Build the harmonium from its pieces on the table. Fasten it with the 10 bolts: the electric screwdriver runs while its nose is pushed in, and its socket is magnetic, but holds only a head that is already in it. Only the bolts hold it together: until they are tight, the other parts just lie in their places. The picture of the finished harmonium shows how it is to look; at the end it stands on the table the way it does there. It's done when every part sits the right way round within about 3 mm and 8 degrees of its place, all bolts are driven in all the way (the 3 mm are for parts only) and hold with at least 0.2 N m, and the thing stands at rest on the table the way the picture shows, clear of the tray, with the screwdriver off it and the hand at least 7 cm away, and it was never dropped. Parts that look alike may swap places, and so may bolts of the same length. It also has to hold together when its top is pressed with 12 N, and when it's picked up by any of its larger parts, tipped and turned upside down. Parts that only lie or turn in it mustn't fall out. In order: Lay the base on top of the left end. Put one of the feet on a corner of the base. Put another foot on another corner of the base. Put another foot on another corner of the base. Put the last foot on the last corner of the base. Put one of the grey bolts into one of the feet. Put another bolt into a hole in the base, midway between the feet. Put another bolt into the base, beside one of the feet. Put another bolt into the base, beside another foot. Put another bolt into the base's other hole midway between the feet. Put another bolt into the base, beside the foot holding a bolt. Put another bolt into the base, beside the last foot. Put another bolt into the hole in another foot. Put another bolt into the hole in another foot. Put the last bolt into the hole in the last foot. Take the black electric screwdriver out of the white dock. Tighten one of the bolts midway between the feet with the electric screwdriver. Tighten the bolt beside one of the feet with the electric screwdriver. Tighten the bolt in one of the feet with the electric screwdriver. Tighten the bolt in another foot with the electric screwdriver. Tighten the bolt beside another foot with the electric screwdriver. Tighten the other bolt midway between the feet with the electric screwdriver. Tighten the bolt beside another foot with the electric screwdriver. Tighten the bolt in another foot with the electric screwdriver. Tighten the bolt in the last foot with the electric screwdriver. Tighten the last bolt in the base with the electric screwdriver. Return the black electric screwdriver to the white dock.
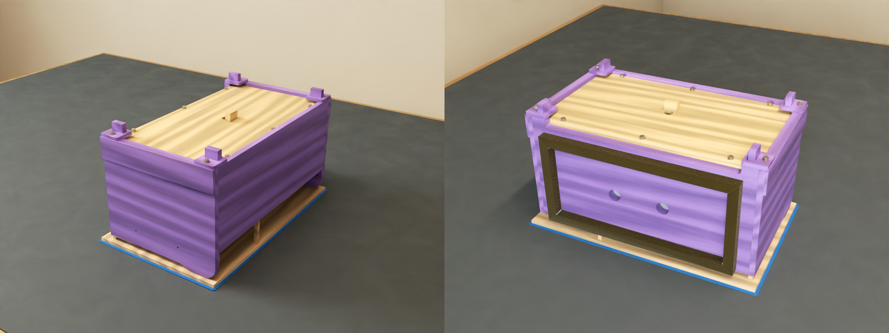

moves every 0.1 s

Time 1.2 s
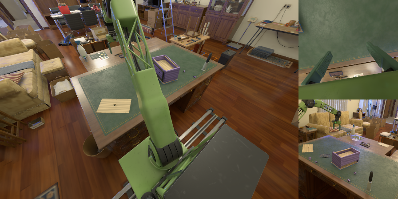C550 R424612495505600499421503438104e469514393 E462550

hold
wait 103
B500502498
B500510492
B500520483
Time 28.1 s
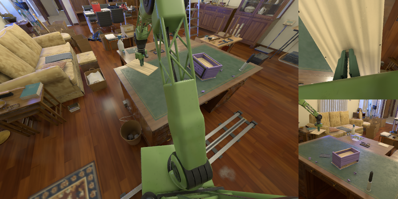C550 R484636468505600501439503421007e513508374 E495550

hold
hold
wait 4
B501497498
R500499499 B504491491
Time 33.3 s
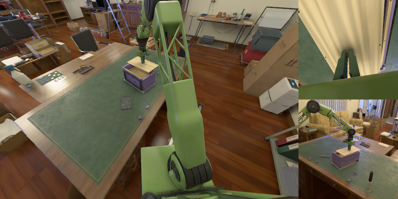C550 R486637480504600500436503423007e513515382 E495550

R508502541501504500500
R506502533501503500500
R505501524
R504501516500501500500
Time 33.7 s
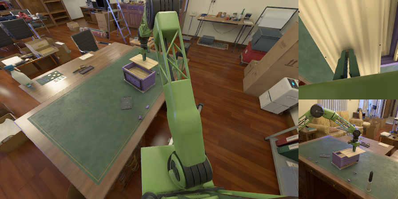C550 R489638496504600500433503426007e514524391 E495550

R502500510
R501500507
hold
R500500501
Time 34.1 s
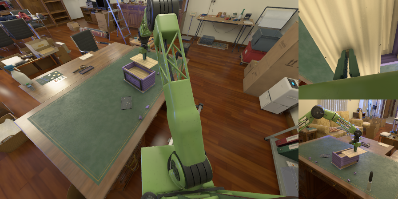C550 R490638498504600500433503426007e515526393 E495550

R500500500500501500500
hold
hold
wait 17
R498500497
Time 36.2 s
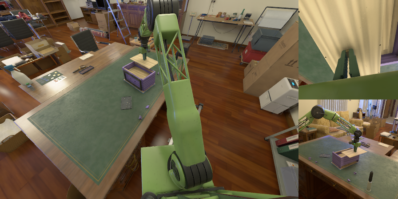C550 R490638498504600500432503427007e515526393 E495550

R495501492
R489501482499500501500
R483502472498500501500
R479500463
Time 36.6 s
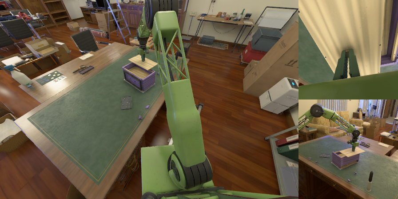C550 R485639491503600499432501427007e513523389 E495550

R477497458497499500500
R480499460
R485509469497500501500
R490514480
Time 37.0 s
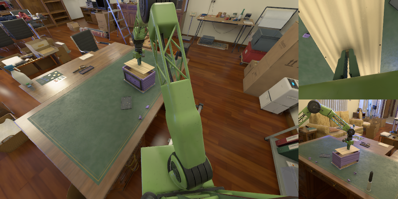C550 R477640475503600496433499426007e508516381 E495550

R496515491
R499513497
R500511500
R500508501
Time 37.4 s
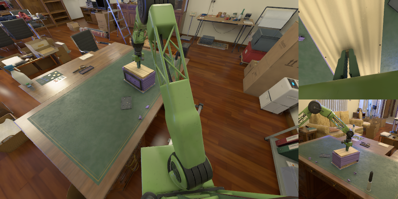C550 R476646472503600495432498426007e507517382 E495550

R500504502
R500501502
R500500503
R500500503
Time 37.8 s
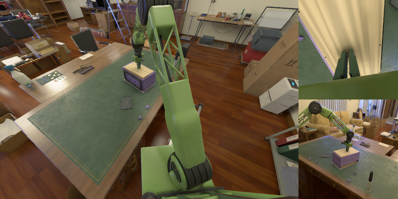C550 R476647473503600495433498426007e507518383 E495550

R500500503
R500501502501500500500
R500502502502500499500
R500503502503500499500
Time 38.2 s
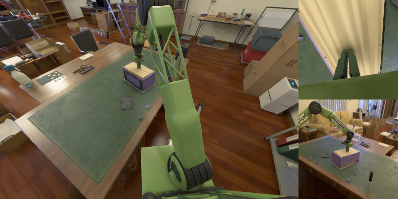C550 R476648473503600496432499426007e506518383 E495550

R500503502503500500500
R499503502503500500500
R500504502
R500503501
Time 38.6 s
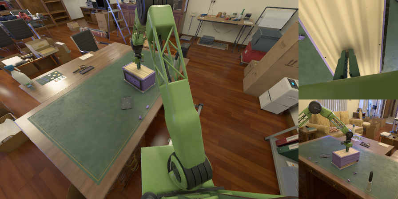C550 R476649473504600500432503426007e506518382 E495550

R500503501
R500503500
hold
R500501499
